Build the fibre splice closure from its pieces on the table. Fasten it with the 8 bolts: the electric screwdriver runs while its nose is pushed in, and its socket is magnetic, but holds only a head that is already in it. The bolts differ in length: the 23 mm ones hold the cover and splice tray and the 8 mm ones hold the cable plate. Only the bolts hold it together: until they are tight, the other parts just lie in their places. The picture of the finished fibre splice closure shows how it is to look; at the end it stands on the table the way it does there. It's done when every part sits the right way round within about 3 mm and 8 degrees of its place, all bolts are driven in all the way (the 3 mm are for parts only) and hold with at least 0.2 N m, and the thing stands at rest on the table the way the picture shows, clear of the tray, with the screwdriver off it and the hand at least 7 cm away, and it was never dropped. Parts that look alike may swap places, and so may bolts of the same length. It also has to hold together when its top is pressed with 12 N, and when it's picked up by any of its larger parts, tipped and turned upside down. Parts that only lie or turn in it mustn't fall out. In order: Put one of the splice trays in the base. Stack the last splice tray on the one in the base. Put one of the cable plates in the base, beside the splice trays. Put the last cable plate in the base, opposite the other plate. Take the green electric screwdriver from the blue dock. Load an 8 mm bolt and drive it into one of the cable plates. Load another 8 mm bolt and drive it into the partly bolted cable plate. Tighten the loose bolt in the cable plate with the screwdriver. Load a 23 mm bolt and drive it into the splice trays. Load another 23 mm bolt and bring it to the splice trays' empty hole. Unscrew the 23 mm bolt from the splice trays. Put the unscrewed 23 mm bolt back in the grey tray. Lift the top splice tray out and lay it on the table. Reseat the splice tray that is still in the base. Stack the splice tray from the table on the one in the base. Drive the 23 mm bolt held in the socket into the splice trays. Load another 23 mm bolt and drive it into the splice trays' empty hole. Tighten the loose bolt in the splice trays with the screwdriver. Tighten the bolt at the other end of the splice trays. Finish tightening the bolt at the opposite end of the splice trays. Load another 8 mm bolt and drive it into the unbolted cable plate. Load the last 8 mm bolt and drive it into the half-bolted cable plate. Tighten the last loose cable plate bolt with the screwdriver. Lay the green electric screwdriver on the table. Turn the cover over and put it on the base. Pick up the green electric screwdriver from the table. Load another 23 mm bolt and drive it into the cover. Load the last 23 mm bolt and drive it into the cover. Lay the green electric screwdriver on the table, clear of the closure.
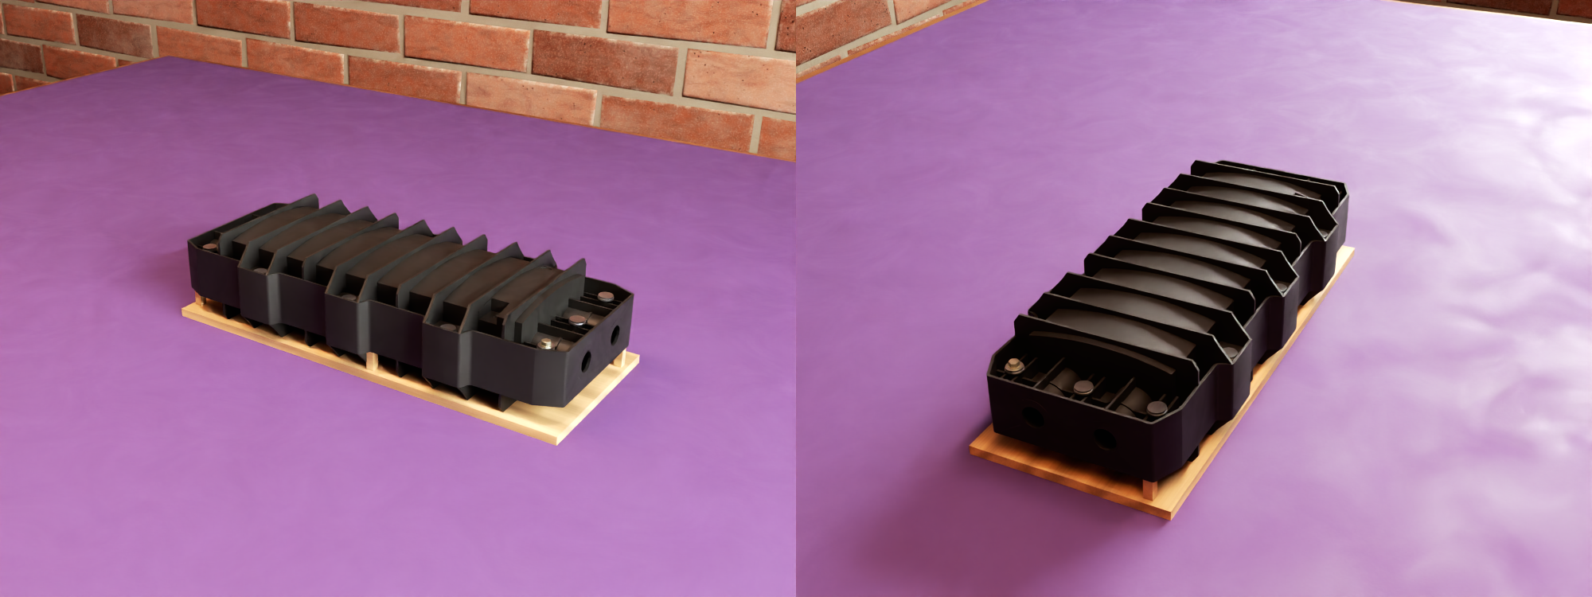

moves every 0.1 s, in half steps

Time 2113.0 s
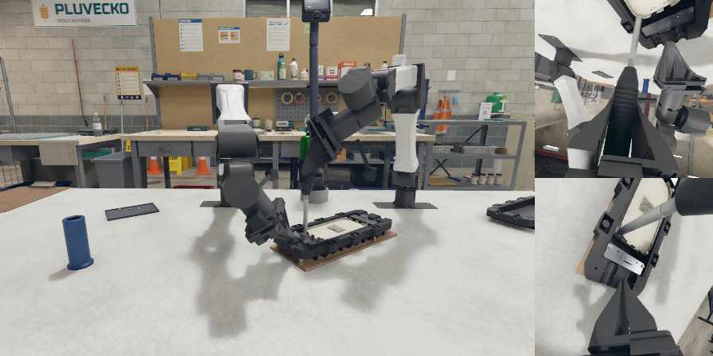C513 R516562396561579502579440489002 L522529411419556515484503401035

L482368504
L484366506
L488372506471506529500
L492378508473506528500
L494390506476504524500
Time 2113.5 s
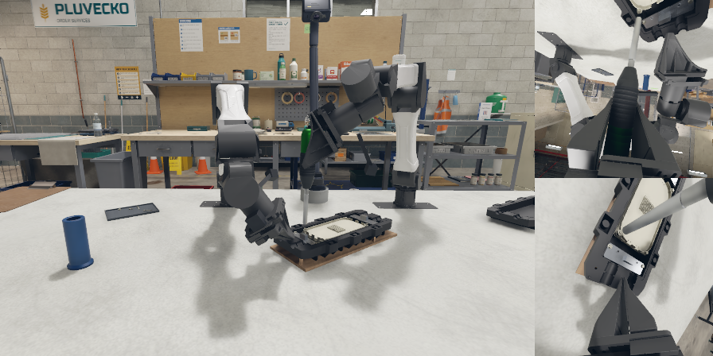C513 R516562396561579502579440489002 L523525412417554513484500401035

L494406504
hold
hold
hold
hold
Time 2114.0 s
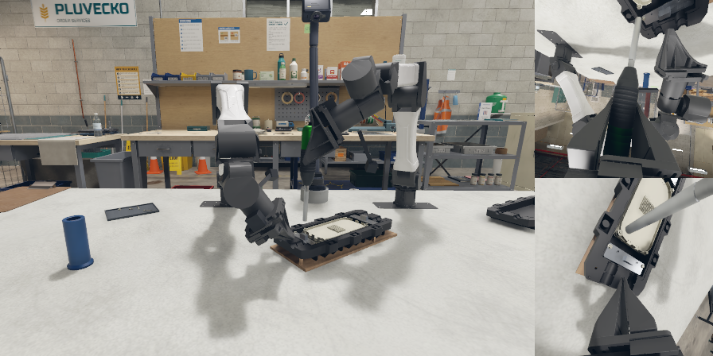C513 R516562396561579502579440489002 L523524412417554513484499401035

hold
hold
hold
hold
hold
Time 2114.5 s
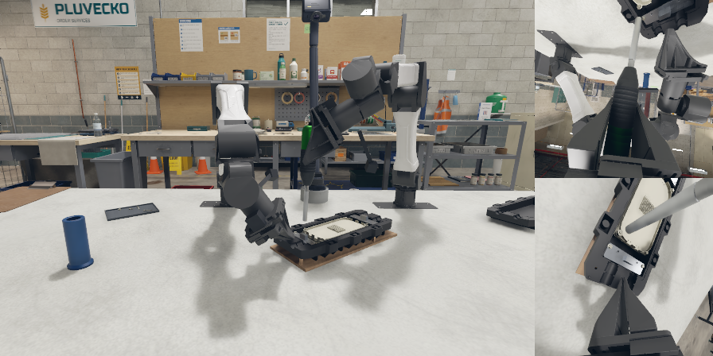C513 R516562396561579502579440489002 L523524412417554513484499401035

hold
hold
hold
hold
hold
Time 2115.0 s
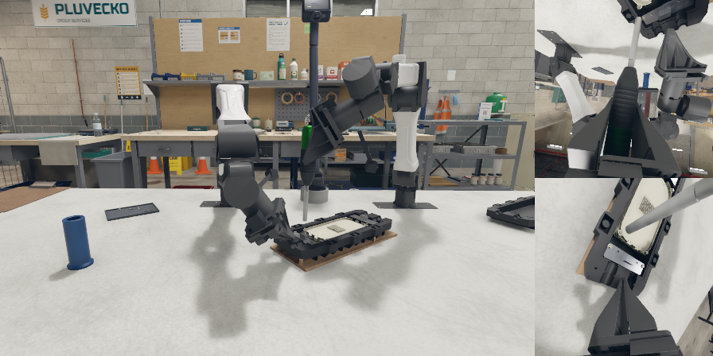C513 R516562396561579502579440489002 L523524412417554513484499401035

hold
hold
hold
hold
hold
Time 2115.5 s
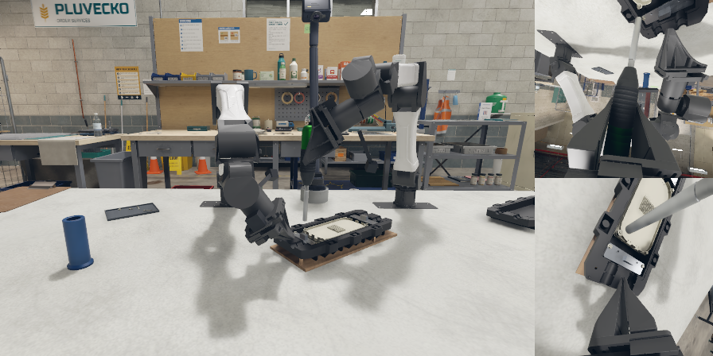C513 R516562396561579502579440489002 L523524412417554513484499401035

hold
hold
hold
hold
hold
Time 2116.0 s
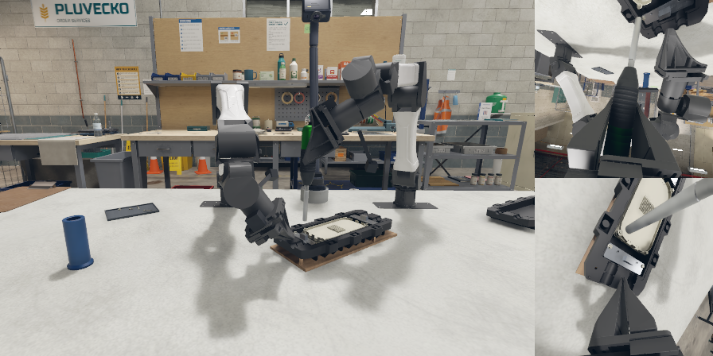C513 R516562396561579502579440489002 L523524412417554513484499401035

hold
hold
hold
hold
hold
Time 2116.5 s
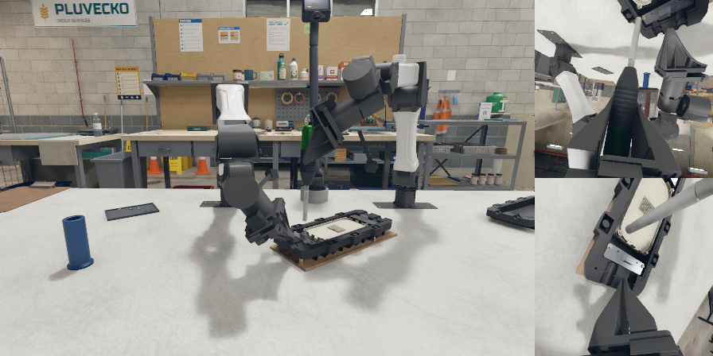C513 R516562396561579502579440489002 L523524412417554513484499401035

hold
hold
hold
hold
hold
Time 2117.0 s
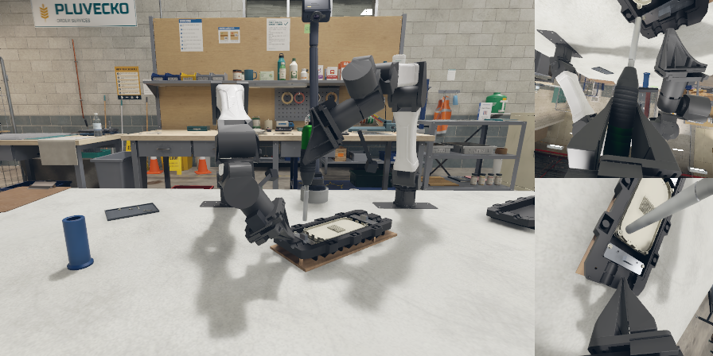C513 R516562396561579502579440489002 L523523412417554513484499401035

hold
hold
hold
hold
hold
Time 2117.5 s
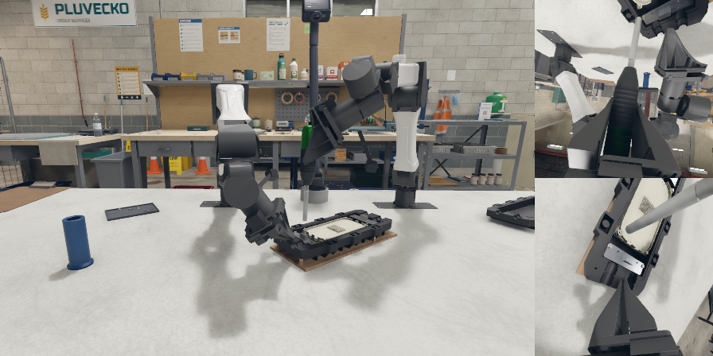C513 R516562396561579502579440489002 L523523412417554513484499401035

hold
hold
hold
hold
hold
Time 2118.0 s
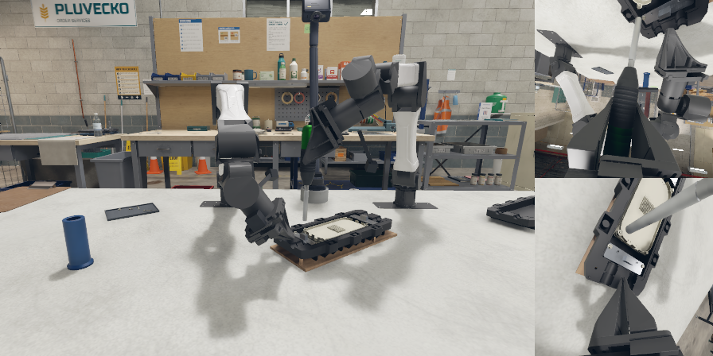C513 R516562396561579502579440489002 L523523412417554513484499401035

hold
hold
hold
hold
hold
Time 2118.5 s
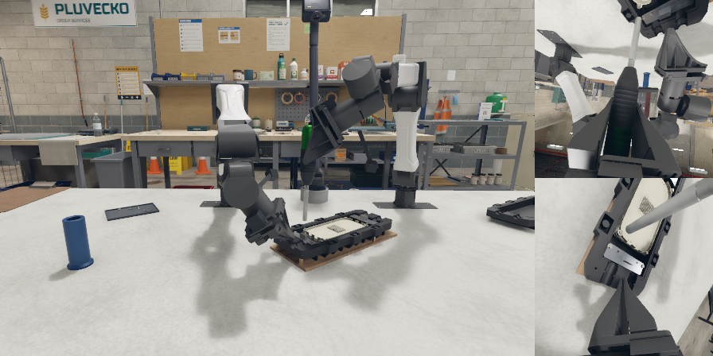C513 R516562396561579502579440489002 L523523412417554513484499401035

hold
hold
hold
hold
hold
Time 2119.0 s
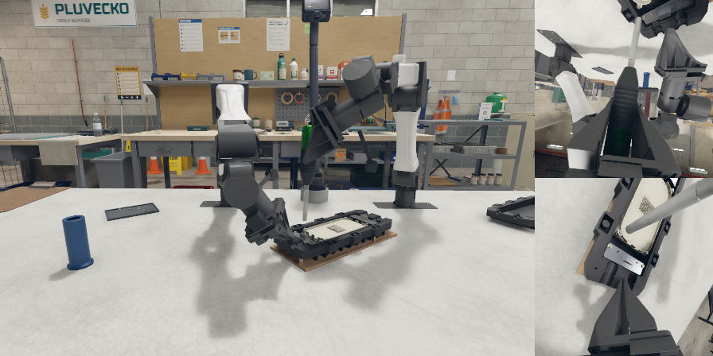C513 R516562396561579502579440489002 L523523412417554513484499401035

hold
hold
hold
hold
hold
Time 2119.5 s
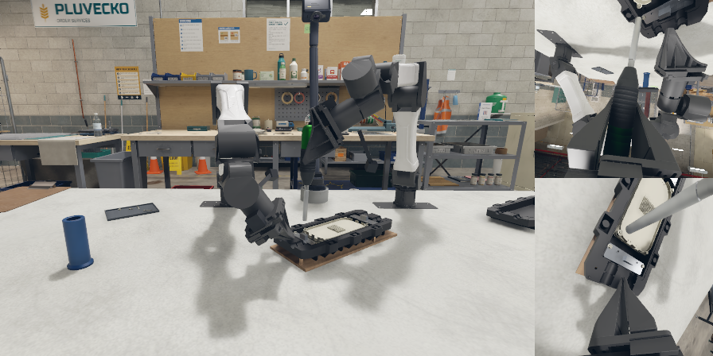C513 R516562396561579502579440489002 L523523412417554513484499401035

hold
hold
hold
hold
hold
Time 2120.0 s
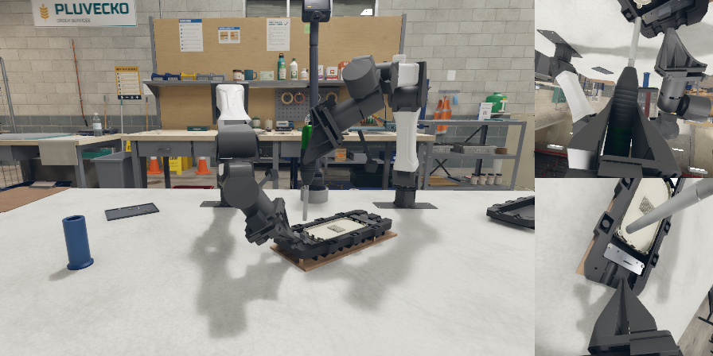C513 R516562396561579502579440489002 L523523412417554513484499401035

hold
hold
hold
hold
hold
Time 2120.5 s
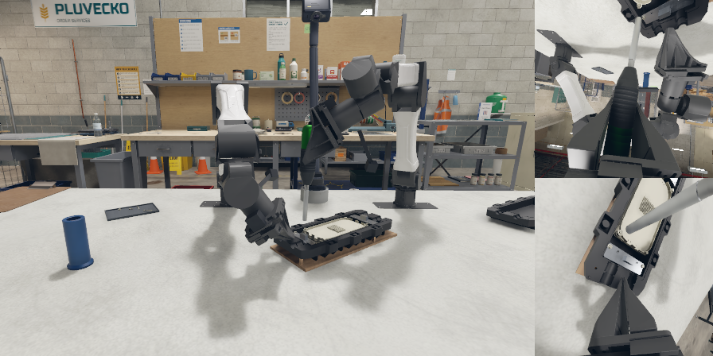C513 R516562396561579502579440489002 L523523412417554513484499401035

hold
hold
hold
hold
hold
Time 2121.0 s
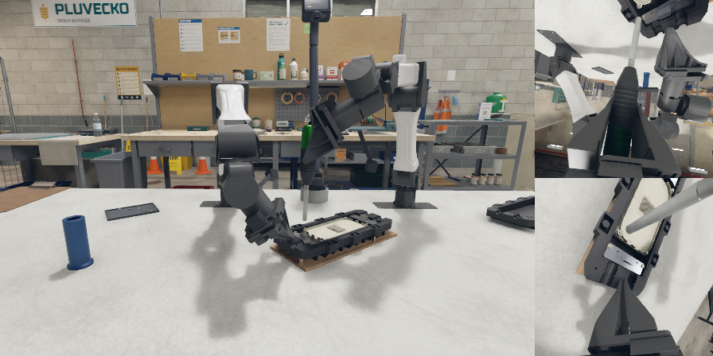C513 R516562396561579502579440489002 L523523412417554513484499401035

hold
hold
hold
hold
hold
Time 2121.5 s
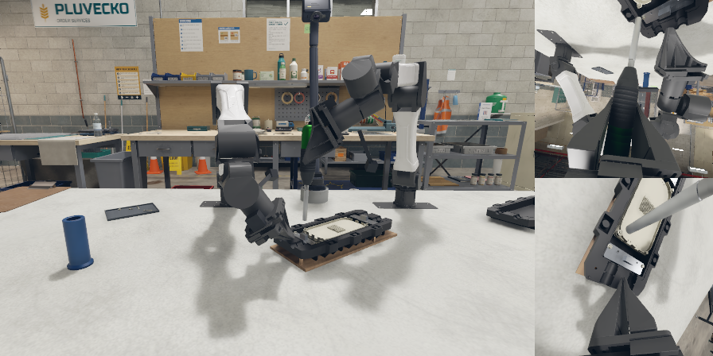C513 R516562396561579502579440489002 L523523412417554513484499401035

hold
hold
hold
hold
hold
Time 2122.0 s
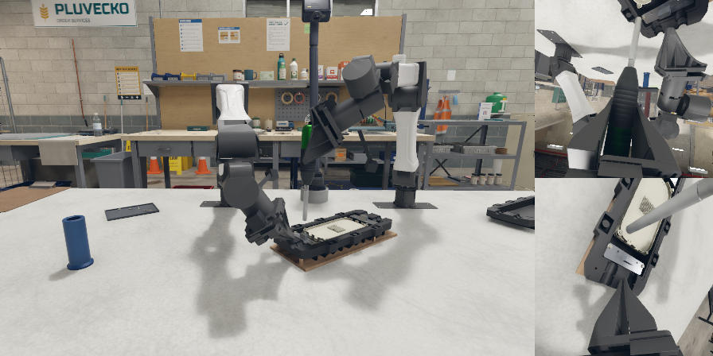C513 R516562396561579502579440489002 L523523412417554513484499401035

hold
hold
hold
hold
hold
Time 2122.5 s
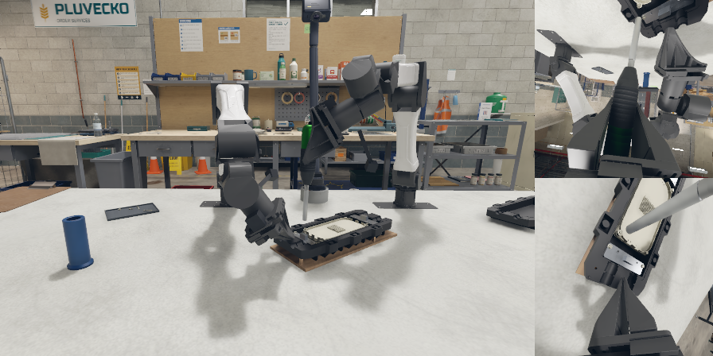C513 R516562396561579502579440489002 L523523412417554513484499401035

hold
hold
hold
hold
hold
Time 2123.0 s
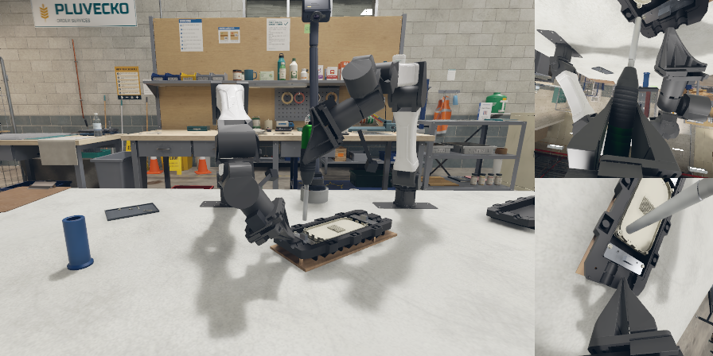C513 R516562396561579502579440489002 L523523412417554513484499401035

hold
hold
hold
hold
hold
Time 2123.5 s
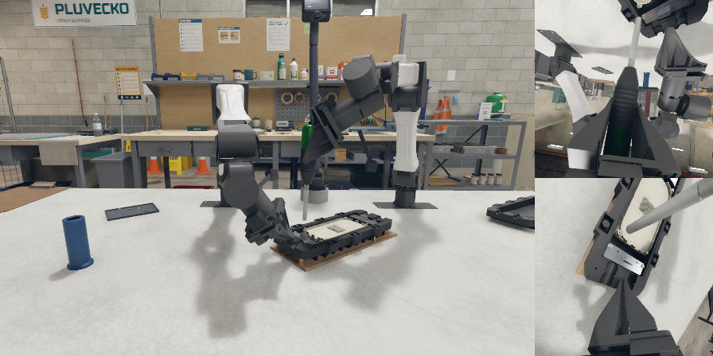C513 R516562396561579502579440489002 L523523412417554513484499401035

hold
hold
hold
hold
hold
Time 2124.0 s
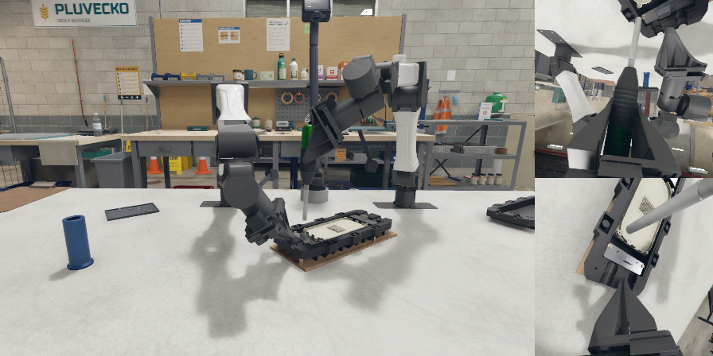C513 R516562396561579502579440489002 L523523412417554513484499401035

hold
hold
hold
hold
hold
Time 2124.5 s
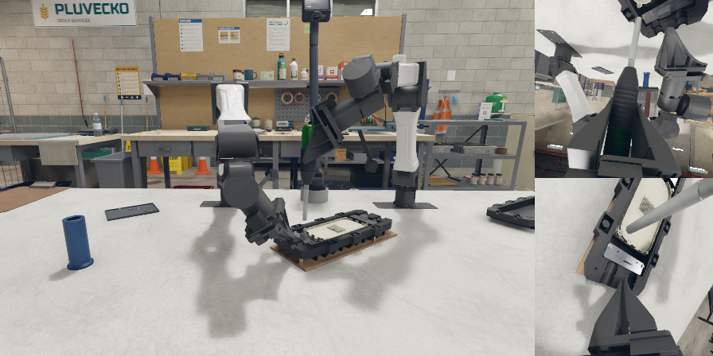C513 R516562396561579502579440489002 L523523412417554513484499401035

hold
hold
hold
R478562504502498518500 L492424504
R484528506502500512500 L498420508484508518500
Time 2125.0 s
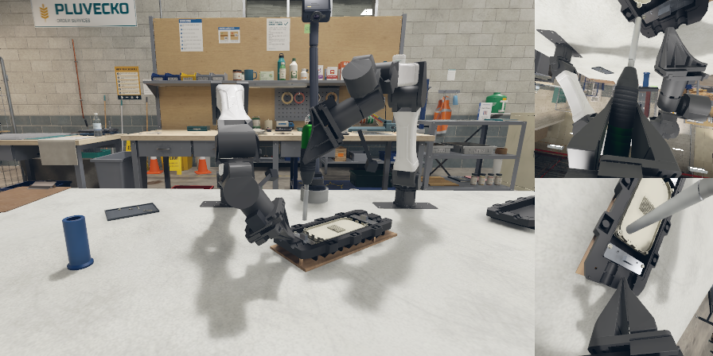C513 R516562396561579502579440489002 L523523412417554513484499401035

R494484508504502504500 L508416516486512518500
R504452510504502500500 L532424525490514514500
R514430514506504496500 L557434533494518512500
R530434515514504498500 L589434536494518512500
R548448513520504500500 L615432536494516514500
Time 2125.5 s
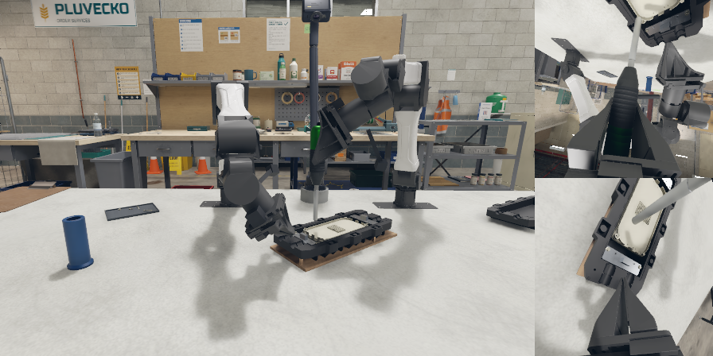C513 R517558397562579504578440486002 L531523413419556517481501402035

R576464513522504502500 L629434542
R600486518524502506500 L633444550498512516500
R617512530528500511500 L619454554498510518500
R629526538530500511500 L601466550498506520500
R629528542526498510500 L573476537492504522500
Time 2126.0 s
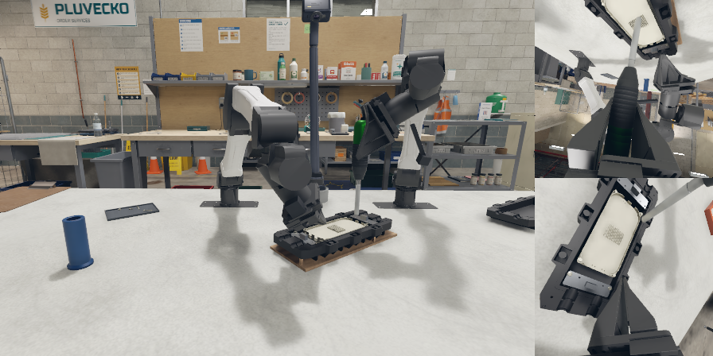C513 R537554400561579512579441485002 L556522416419556516482502402035

R625524542522498510500 L546484523486502522500
R611526530512498506500 L522488512
R596534516504498502500 L504490508484502518500
R564550511504498504500 L492484504484504518500
R534562503502500504500 L488476504484504518500
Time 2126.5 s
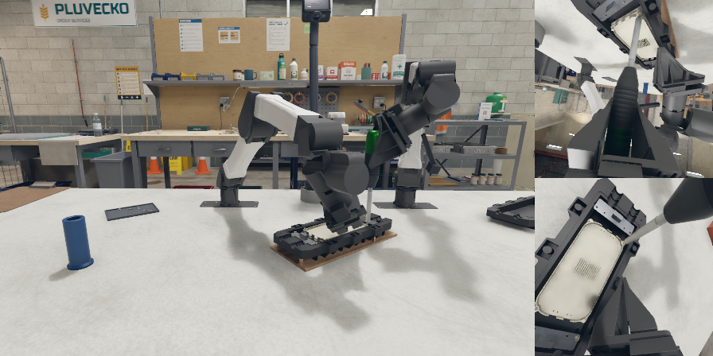C513 R554556406559578520581443486002 L562527419419556515484503401035

R516562496502500504500
R504554494 L486462502484504516500
R498550496502502506500
R496550500 L486460502486504516500
R494546500
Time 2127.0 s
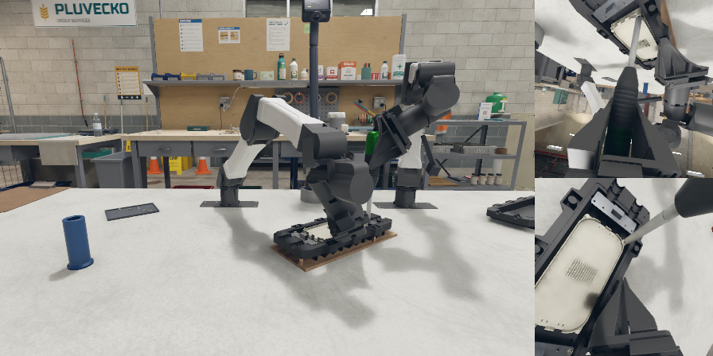C513 R556561407559578520581443486002 L562528420419556515484503401035

R494544500504502506500
hold
hold
R492546500504502508500
R488556500504502512500
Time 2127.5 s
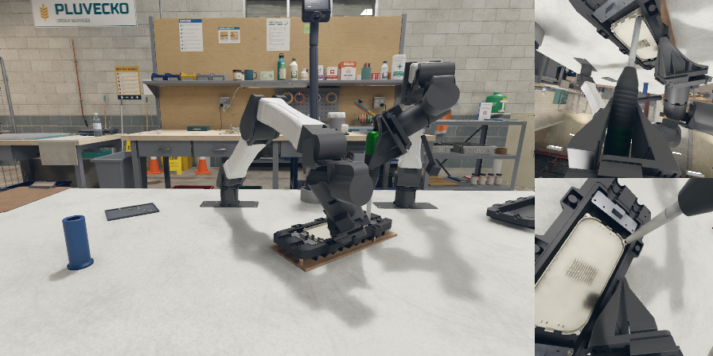C513 R556561407559578520581443486002 L562528420419556515484503401035

R484566500504502516500
R478574500502502520500
R478578500
hold
hold
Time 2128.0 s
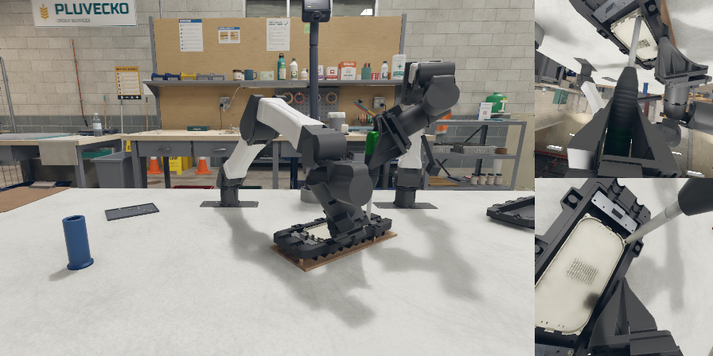C513 R556561407559579520581443486002 L562528420419556515484503401035

hold
R478576500502502520500
hold
hold
hold
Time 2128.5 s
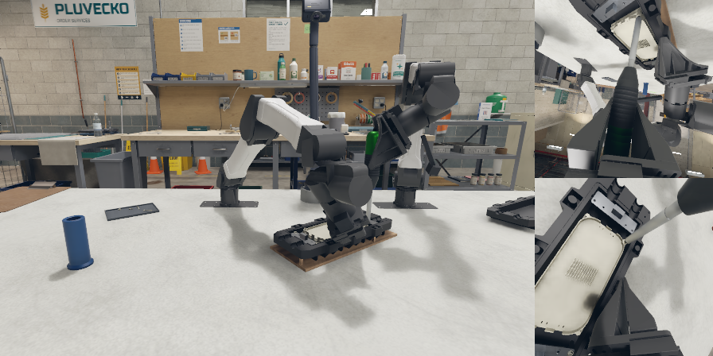C513 R556561407559578520581443486002 L562528420419556515484503401035

hold
hold
hold
hold
hold
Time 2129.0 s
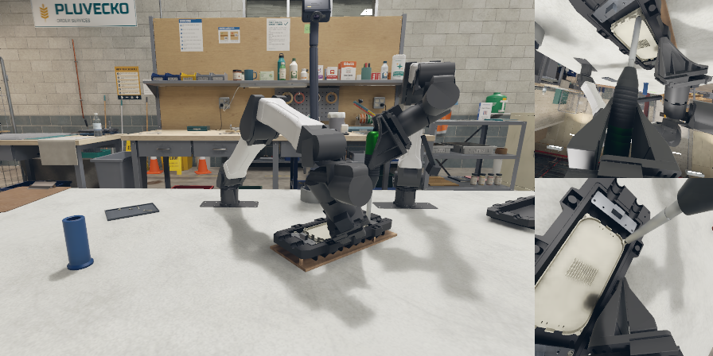C513 R556561407559578520581443486002 L562528420419556515484503401035

hold
hold
hold
hold
hold
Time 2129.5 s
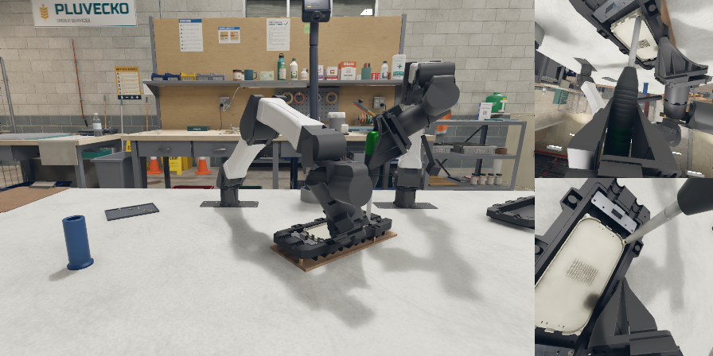C513 R556561407559578520581443486002 L562528420419556515484503401035

hold
hold
hold
hold
hold
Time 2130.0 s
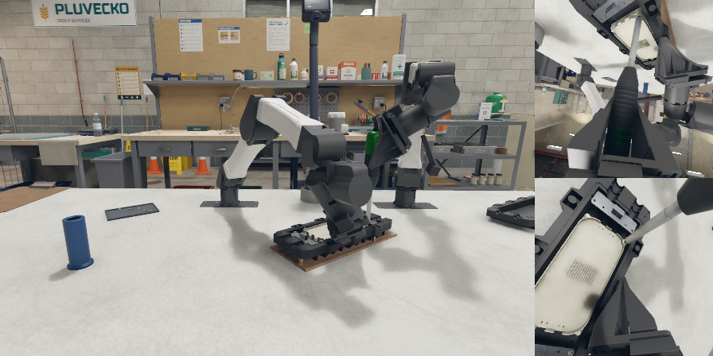C513 R556561407559578520581443486002 L562528420419556515484503401035

hold
hold
hold
hold
hold
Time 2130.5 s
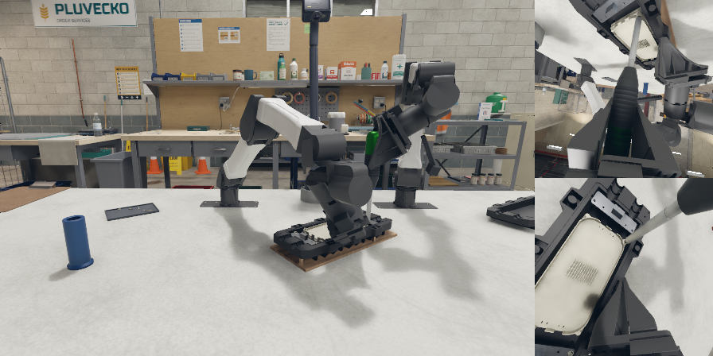C513 R556561407559578520581443486002 L562528420419556515484503401035

hold
hold
hold
hold
hold
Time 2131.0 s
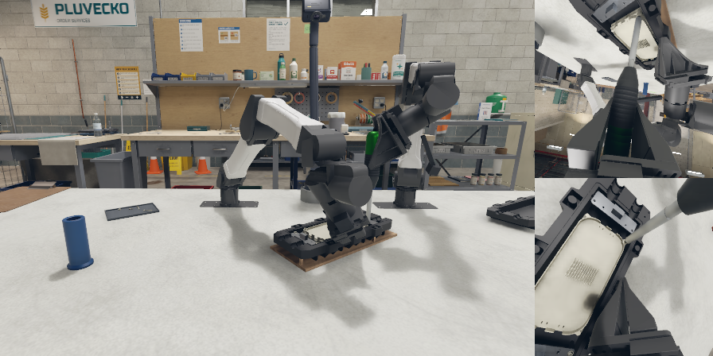C513 R556561407559578520581443486002 L562528420419556515484503401035

hold
hold
hold
hold
hold
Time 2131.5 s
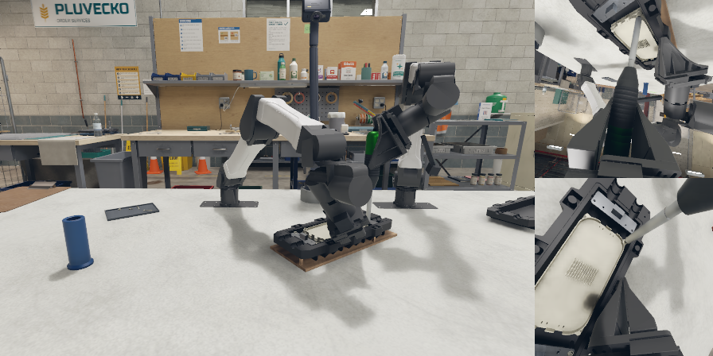C513 R556561407559578520581443486002 L562528420419556515484503401035

hold
hold
hold
hold
hold
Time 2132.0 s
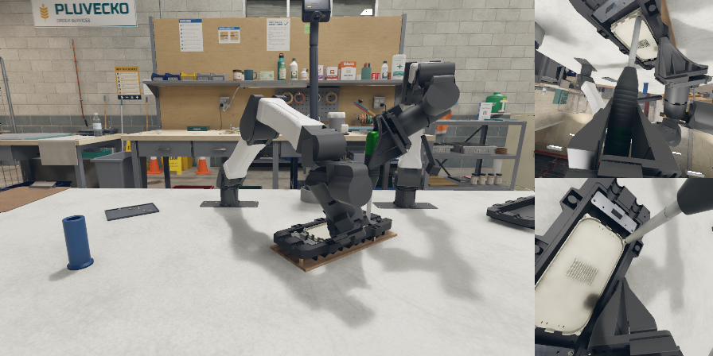C513 R556561407559578520581443486002 L562528420419556515484503401035

hold
hold
hold
hold
hold
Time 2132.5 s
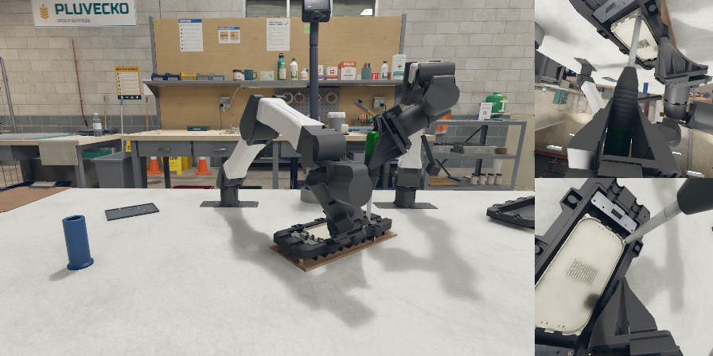C513 R556561407559578520581443486002 L562528420419556515484503401035

hold
hold
hold
hold
hold
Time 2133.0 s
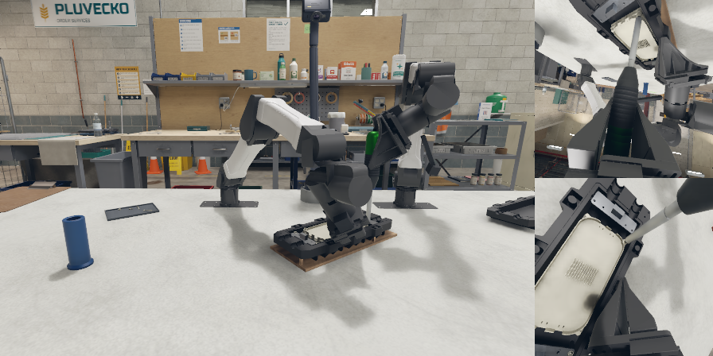C513 R556561407559578520581443486002 L562528420419556515484503401035

hold
hold
hold
hold
hold
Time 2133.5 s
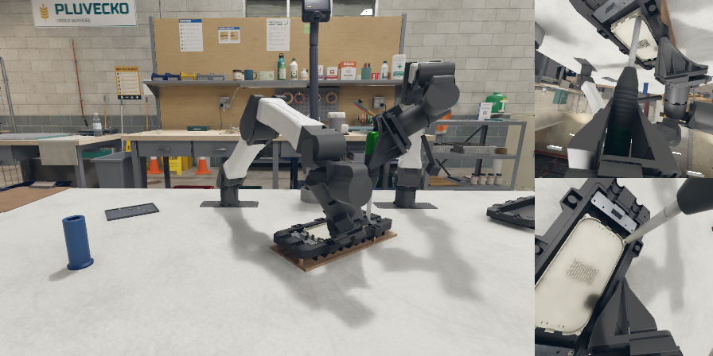C513 R556561407559578520581443486002 L562528420419556515484503401035

hold
hold
hold
hold
hold
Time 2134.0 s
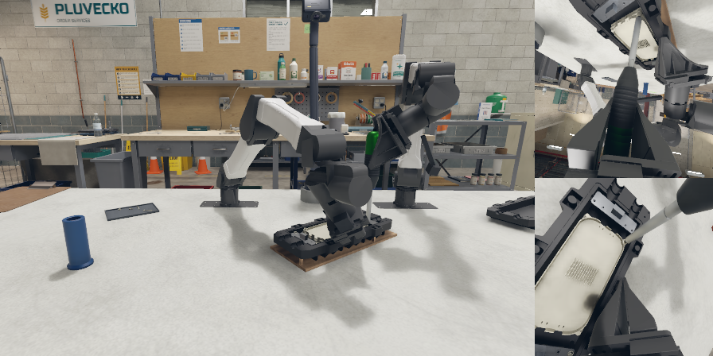C513 R556561407559578520581443486002 L562528420419556515484503401035

hold
hold
hold
hold
hold
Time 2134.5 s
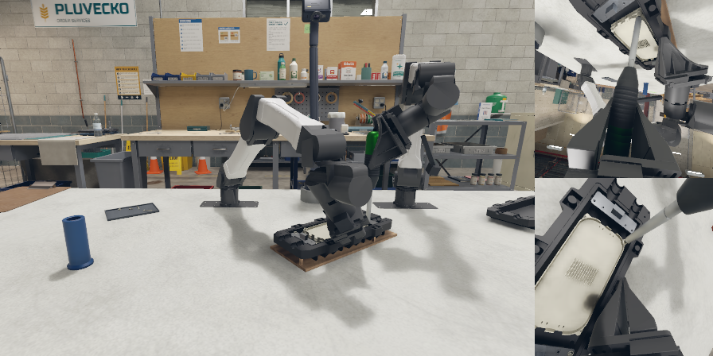C513 R556561407559578520581443486002 L562528420419556515484503401035

hold
hold
hold
hold
hold
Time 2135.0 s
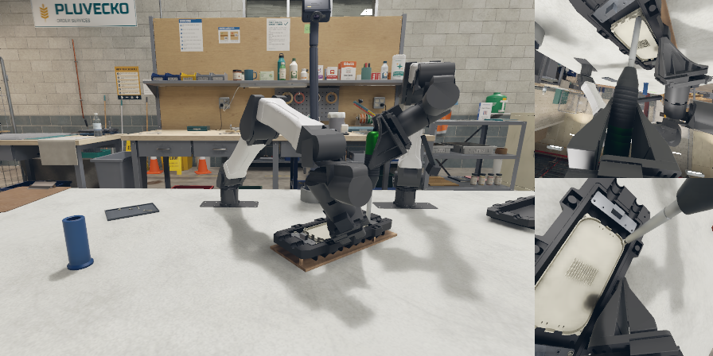C513 R556561407559578520581443486002 L562528420419556515484503401035

hold
hold
hold
hold
hold
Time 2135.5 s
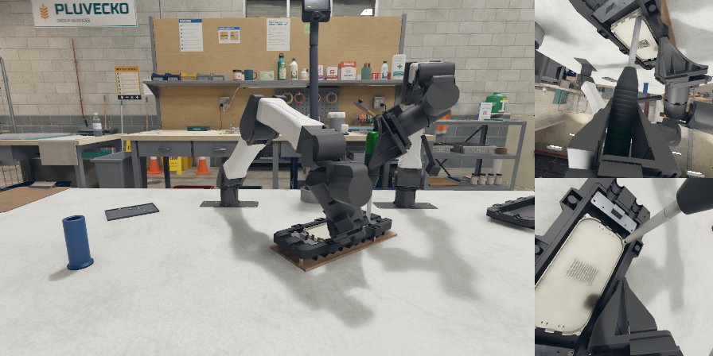C513 R556561407559578520581443486002 L562528420419556515484503401035

hold
hold
hold
hold
hold
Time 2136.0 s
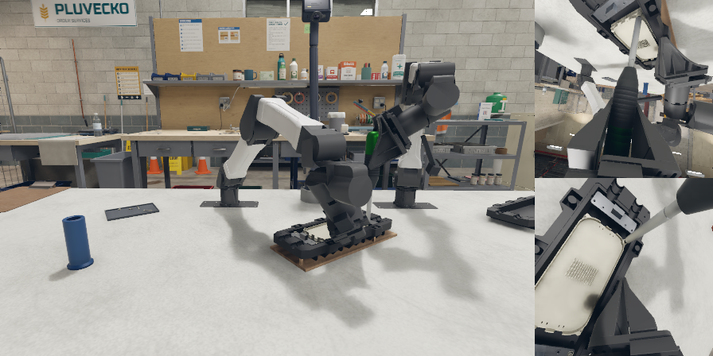C513 R556561407559578520581443486002 L562528420419556515484503401035

hold
hold
hold
hold
hold
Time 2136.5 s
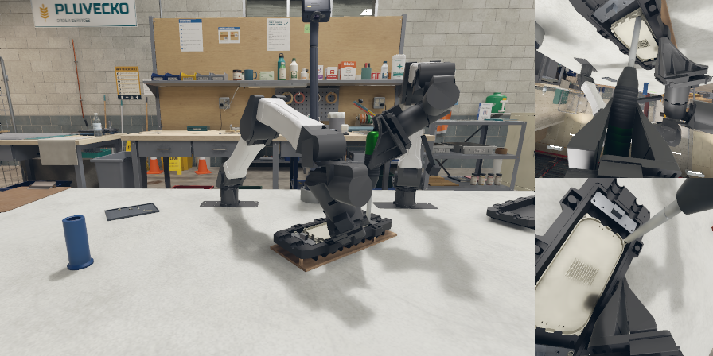C513 R556561407559578520581443486002 L562528420419556515484503401035

hold
hold
hold
hold
hold
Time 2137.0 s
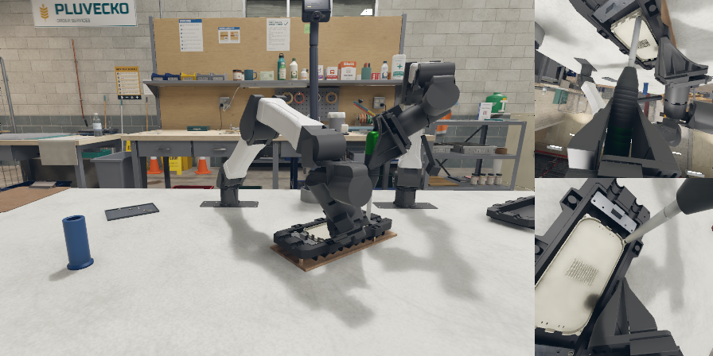C513 R556561407559578520581443486002 L562528420419556515484503401035

hold
hold
hold
hold
hold
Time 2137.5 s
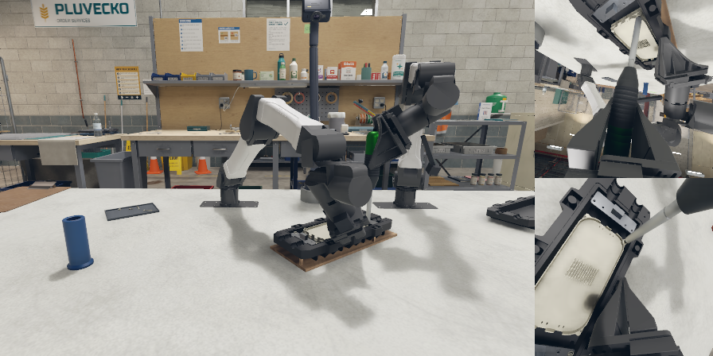C513 R556561407559578520581443486002 L562528420419556515484503401035

hold
hold
hold
hold
hold
